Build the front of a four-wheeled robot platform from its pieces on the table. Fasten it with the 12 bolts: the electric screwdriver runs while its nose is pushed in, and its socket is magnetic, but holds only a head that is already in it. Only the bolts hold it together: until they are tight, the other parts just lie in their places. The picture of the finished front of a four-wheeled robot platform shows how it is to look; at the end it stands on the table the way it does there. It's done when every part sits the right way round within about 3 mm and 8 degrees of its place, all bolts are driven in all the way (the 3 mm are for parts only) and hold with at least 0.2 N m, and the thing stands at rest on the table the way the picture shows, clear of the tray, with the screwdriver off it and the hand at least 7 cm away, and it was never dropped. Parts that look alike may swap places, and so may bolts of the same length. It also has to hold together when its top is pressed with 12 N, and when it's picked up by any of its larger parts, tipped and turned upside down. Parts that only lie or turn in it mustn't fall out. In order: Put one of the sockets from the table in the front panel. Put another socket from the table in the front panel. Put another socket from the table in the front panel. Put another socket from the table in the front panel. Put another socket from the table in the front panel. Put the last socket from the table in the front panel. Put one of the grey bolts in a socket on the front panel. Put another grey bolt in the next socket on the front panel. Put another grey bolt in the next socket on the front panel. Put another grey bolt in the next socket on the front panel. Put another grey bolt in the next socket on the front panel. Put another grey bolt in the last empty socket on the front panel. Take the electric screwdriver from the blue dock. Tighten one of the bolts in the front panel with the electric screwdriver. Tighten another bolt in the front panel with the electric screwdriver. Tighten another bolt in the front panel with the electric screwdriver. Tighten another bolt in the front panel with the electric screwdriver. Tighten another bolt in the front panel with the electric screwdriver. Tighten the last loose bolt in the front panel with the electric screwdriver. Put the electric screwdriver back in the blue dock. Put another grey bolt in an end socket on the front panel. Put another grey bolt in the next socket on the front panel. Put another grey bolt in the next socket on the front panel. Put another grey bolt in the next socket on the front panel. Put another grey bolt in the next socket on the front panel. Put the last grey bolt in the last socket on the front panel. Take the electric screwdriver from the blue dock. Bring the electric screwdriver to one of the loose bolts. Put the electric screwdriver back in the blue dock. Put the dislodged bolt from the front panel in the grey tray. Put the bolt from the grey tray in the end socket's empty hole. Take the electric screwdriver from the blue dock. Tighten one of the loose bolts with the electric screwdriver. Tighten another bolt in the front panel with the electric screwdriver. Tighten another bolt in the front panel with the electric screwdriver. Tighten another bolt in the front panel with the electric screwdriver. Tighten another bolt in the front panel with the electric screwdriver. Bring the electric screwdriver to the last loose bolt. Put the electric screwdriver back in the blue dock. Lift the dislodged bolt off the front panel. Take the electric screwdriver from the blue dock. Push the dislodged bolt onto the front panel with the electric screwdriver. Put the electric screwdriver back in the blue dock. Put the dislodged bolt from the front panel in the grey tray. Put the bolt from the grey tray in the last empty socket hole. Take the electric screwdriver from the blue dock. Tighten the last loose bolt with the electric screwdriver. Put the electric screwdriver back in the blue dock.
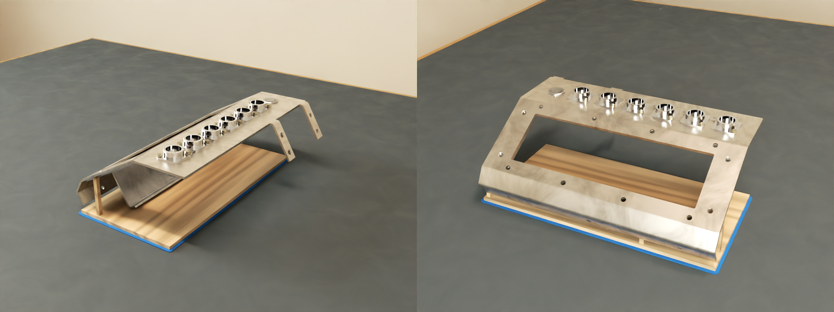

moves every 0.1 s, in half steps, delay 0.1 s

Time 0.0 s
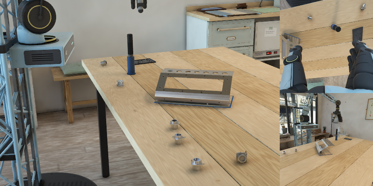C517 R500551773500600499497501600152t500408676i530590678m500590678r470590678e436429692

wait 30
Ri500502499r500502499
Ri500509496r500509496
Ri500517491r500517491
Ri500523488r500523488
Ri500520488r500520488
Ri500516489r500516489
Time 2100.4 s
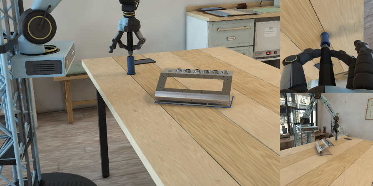C517 R485607788498599515403494523021t500474658i530595677m500519660r470595676e463455701

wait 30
R500500500
R499502502498500499500
R499506502
R500508500
R501508498
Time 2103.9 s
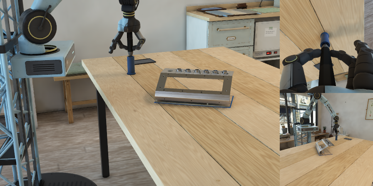C517 R485608788498599514403495523021t500474658i530595677m500519660r470595676e463455702

R500508500
R499508502
R500508500
R500506497
R498504499
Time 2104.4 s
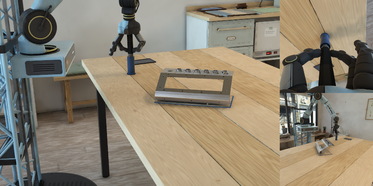C517 R485611789498599514403495523021t500474658i530595677m500519660r470595676e464457704

hold
hold
hold
hold
hold
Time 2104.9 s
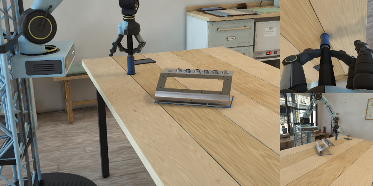C517 R485612789498599514403495523021t500474658i530595677m500519660r470595676e464457704

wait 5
R501500498t500511495m500483491
Rt500505498m500492497
Rt500499500m500499500
Rm500500501
Rt500499500m500500499
Rt500499499m500500499
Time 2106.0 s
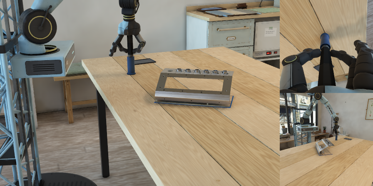C517 R485611789498599514403495523025t500472658i530595677m500520661r470595676e464457704

Rt500498499m500501499
Rt500494500i500507497m500507500r500507497
Rt500491501i500517491m500512500r500517491
Rt500491502i500521487m500514500r500517491
Rt500495500i500518487m500508500r500516490
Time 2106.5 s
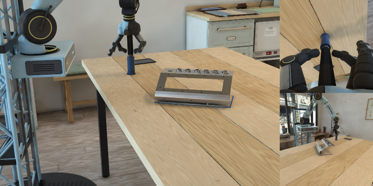C517 R485612788498599514403495523039t500466658i530606672m500529660r470605671e464457704

Rt500499500i500514489m500503500r500514490
Rt500501499i500510492r500511491
R498492499m500499500r500508493
R498482499
R498462499i500501499
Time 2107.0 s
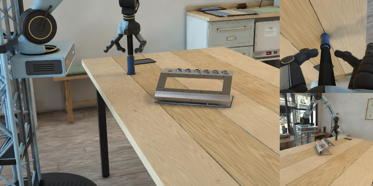C517 R485611788498599514403495523047t500464658i530624658m500534660r470623659e464457704

R500442500
R501426498r500501499
R503416497
R503412497
R501412498
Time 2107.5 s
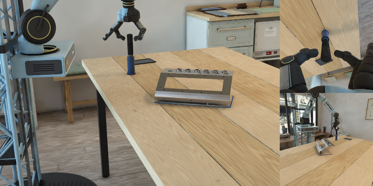C517 R485592788499599514403495523046t500464658i530624657m500533660r470624657e457450696

R500426500
R499448502
R500472503
hold
hold
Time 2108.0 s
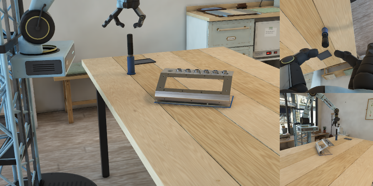C517 R485578788499599514403495523046t500464658i530624657m500533660r470625657e449444690

R501500498
hold
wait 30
Rt500499500m500499500
R507498488t500503500m500496500
R520494470t500506500m500492500
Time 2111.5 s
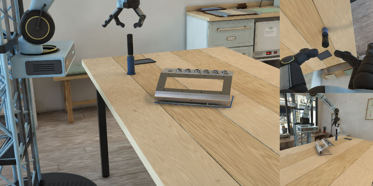C517 R486578788498599514403495523046t500464658i530624657m500533660r470625657e449444690

R536494447500508500500t500510500m500490500
R550496427500518500500t500511500m500488500
R558498418499536502500t500511500m500488500
R559498414497554503500t500509500m500495500
R558502415496568502500t500507500m500495500
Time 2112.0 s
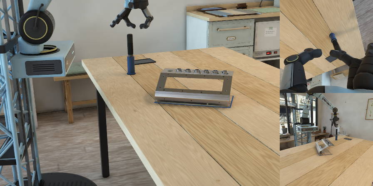C517 R498577771500599514409494542018t500476658i530624657m500518660r470625657e446442682

R558510415496578502500t500497499i500499501m500496498r500499501
R557516420496582502500t500501497i500494505m500488495r500494505
R551522423496584502500t500506495i500493506m500483491r500493506
R546526429497584503500t500510495i500492506m500483491r500492506
R547528435497586503500t500501502i500499501m500508504r500500501
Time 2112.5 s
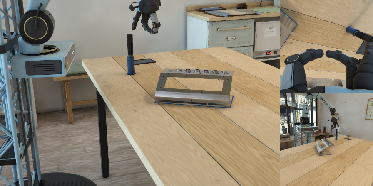C517 R513581749506599509462494592000t500482655i530619662m500504654r470619661e442440681

R548532436497586503500t500500503i500507494r500506495
R544534438497584503500
R541534438500584503500
R543536437500584503500i500502498
R542538434500584503500r500501499
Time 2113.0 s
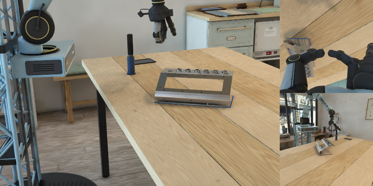C517 R525590731507600503541495591009t500483657i530624657m500515660r470624658e447442683

R542536434502584501500
R546532429502584501500
R552528426502584501500
R554524420502580501500
R556520417503576500500
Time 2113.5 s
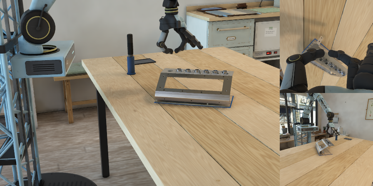C517 R538599712504600499594496533009t500483657i530625657m500515660r470625657e456447686

R556518414503566500500e534520500
R559516414501552498500
R559514417501532498500
R559512417
R552514429
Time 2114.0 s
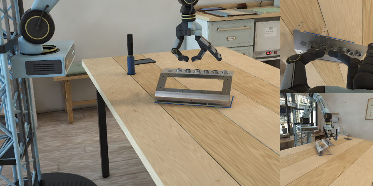C517 R554603690504600500599496486009t500483657i530625657m500515660r470625657e466453684

R538520446
R523522467498500499500
R511520483
R504512495
hold
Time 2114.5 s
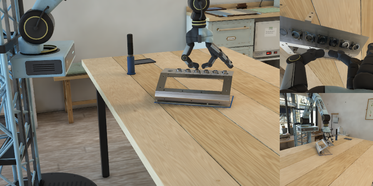C517 R561608679504600499599496486009t500483657i530625657m500515660r470625657e474459679

hold
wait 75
R500502500t500501500i500499502m500498499r500499501
R500506500i500495504r500495504
R498510499i500493506r500494505
R498512499t500501500i500495504r500494505
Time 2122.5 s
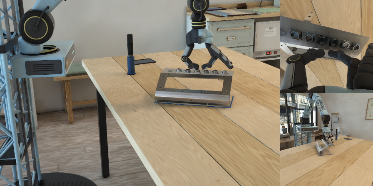C517 R561609679504600499599496486007t500483657i530624657m500514659r470623658e475459679

R497510500m500499500r500495504
R499510502i500504497r500495504
R500510500t500501500
R500510500t500500501i500509493m500501501r500505496
R500508500i500508493m500501501r500509492
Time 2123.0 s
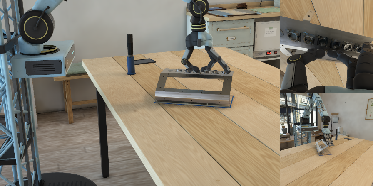C517 R561612679504600499599496486005t500484658i530617664m500513659r470615664e477461679

R500506503i500505496
R502504501i500504496r500505496
R500502500
Rt500501499
hold
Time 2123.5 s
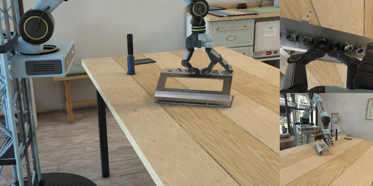C517 R561614680504600499599496486006t500484658i530624658m500514660r470625657e477461679

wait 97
Rt500501500m500499500
Rt500504500m500495500
hold
Rt500504500m500495500
Rt500499500m500499499
Rt500500499i500496504m500498498r500496503
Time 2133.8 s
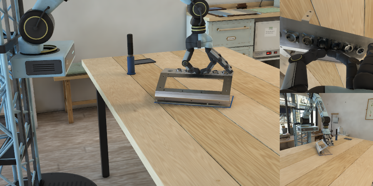C517 R561614680504600499599496486000t500487658i530625657m500510660r470625657e477461679

R500502500i500494505r500494505
Rt500502499i500493506r500493506
Rr500494505
Ri500495503m500498500r500495504
Ri500496503
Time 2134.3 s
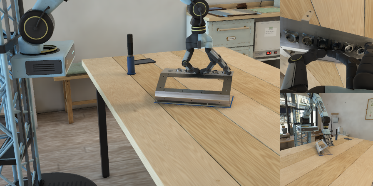C517 R561614680504600499599496486000t500487657i530618662m500510659r470618663e477462679

hold
hold
R500498500r500499501
hold
R500496500
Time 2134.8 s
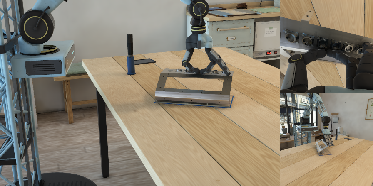C517 R561614680504600499599496486000t500487657i530614665m500510660r470615665e477461679

R500494500
R500494500r500501499
R500494500
hold
Rr500499500
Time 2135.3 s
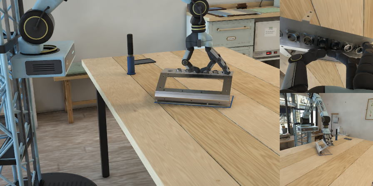C517 R561613680504600499599496486000t500487657i530614665m500510660r470615665e477461679

hold
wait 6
Rt500501500
hold
hold
Rm500497498
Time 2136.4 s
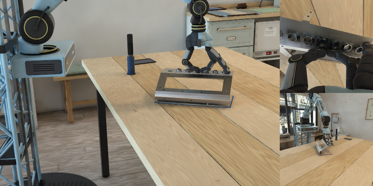C517 R561612680504600499599496486000t500487658i530614665m500510660r470614665e477461679

hold
hold
Rm500498499
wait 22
Rt500502499
hold
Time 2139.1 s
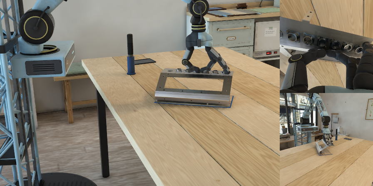C517 R561612680504600499599496486000t500487658i530614665m500510660r470614665e477461679

hold
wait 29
Rm500499500
hold
hold
Rm500498499
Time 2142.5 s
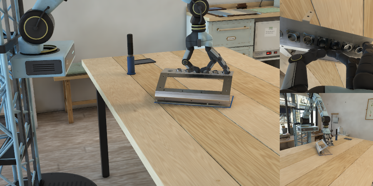C517 R561612680504600499599496486000t500487658i530614665m500510660r470614665e477461679

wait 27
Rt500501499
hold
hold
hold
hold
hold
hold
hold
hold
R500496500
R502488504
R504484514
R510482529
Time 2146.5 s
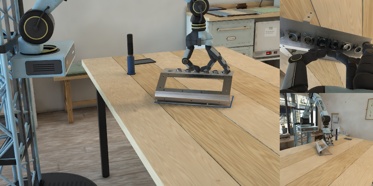C517 R562611680504600499599495486000t500487658i530614665m500510660r470614665e476460679

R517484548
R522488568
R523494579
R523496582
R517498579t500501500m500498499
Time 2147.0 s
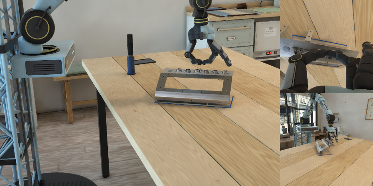C517 R567608696504600499599496486000t500487657i530614665m500509660r470614665e476462686

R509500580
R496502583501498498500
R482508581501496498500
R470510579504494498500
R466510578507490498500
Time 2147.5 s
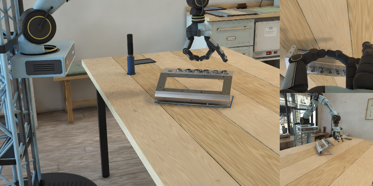C517 R566609718505600500599495488000t500488657i530614665m500509660r470614665e477464697

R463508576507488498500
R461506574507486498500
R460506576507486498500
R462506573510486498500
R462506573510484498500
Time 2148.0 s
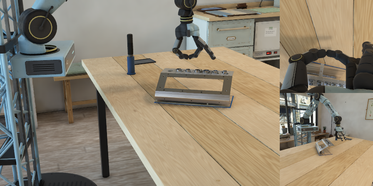C517 R555611739506600506600494499000t500488657i530614665m500509660r470614665e473463702

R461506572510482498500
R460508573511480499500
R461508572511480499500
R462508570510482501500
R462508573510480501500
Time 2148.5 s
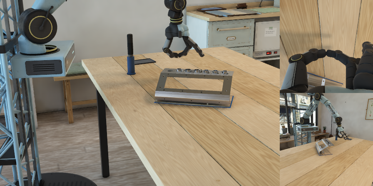C517 R545613759506598516598491516000t500488657i530614665m500509660r470614665e471462704

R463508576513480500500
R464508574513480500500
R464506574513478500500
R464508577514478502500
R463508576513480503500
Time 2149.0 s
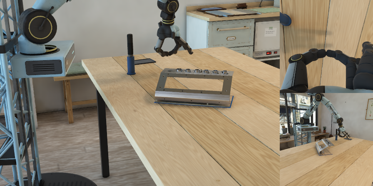C517 R534615780501596527593489534000t500488657i530614665m500509660r470614665e474465705

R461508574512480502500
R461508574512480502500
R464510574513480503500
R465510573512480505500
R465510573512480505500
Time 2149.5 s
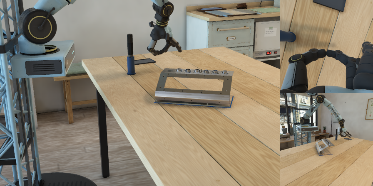C517 R524618800493593536586487550000t500488657i530614665m500509660r470614665e479471708

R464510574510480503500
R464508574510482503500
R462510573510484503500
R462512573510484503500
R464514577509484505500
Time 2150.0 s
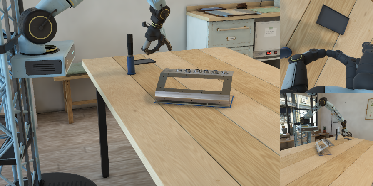C517 R514620820483589542576485563000t500488657i530614665m500509660r470614665e485481713

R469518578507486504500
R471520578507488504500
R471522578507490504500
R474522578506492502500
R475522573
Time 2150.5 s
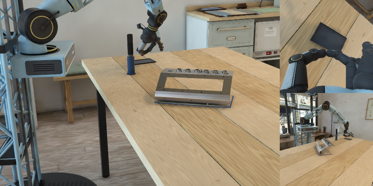C517 R505625842474586544568484571000t500488657i530614665m500509660r470614665e489494724

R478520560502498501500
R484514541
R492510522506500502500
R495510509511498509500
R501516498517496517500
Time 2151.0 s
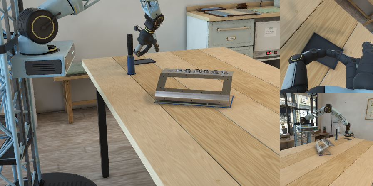C517 R500630854471584546567484572000t500488657i530614665m500509660r470614665e488503734

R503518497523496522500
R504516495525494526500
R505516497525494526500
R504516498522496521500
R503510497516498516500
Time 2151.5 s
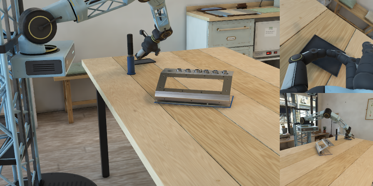C517 R500634854453567558567483572000t500488657i530614665m500509660r470614665e503522722

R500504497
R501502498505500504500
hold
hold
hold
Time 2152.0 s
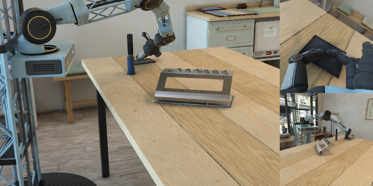C517 R501635854450561562567483572000t500488657i530614665m500509660r470614665e508531717

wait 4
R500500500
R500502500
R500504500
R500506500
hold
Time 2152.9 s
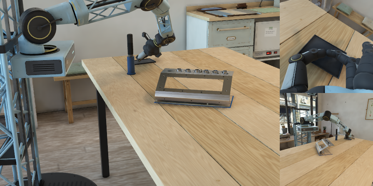C517 R501635854450560562567483572000t500488657i530614665m500509660r470614665e508531717

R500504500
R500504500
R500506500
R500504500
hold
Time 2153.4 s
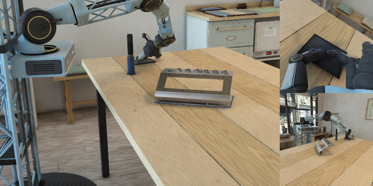C517 R501637854450560562567483572000t500488657i530614665m500509660r470614665e508533718

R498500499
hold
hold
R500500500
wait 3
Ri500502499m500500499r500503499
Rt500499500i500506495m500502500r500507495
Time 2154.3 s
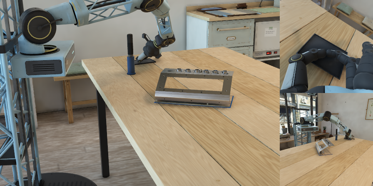C517 R501637854450560562567483572000t500488657i530614665m500509660r470614665e508533718

Rt500498500i500509492m500504500r500509493
Ri500508493r500506494
Rr500505496
Rt500498500r500505496
Rt500497500m500503500r500503497
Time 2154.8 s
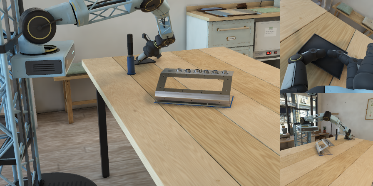C517 R501637854450560562567483572003t500486657i530625657m500512660r470620661e508533718

Rr500504496
hold
hold
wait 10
R500498500
R500492500
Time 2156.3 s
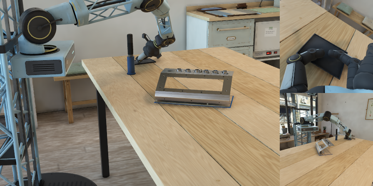C517 R501637854450560562567483572009t500483658i530625657m500515660r470625657e508533718

R500486500
R498480499
R501478496497500497500
R506480492490500494500
R510486488480502486500
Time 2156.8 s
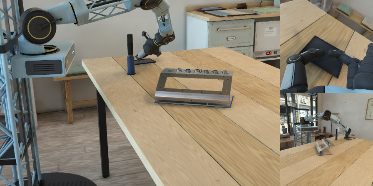C517 R501633854450561561567483572009t500483658i530625657m500515660r470625657e507529717

R513492487470502477500
R510494488459504471500
R511494491454504467500e410412589
R509494492453504466500e414436584
R513498490451504465500e418458583
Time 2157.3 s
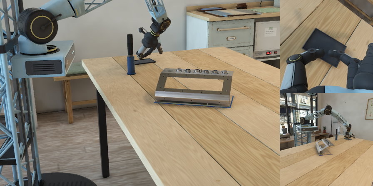C517 R504632850466585541567490574009t500483658i530625657m500515660r470625657e492508732

R512498492454504464500e418474583
R511500491457504467500
R512498489462504471500
R509498492474502478500
R505500494485500487500
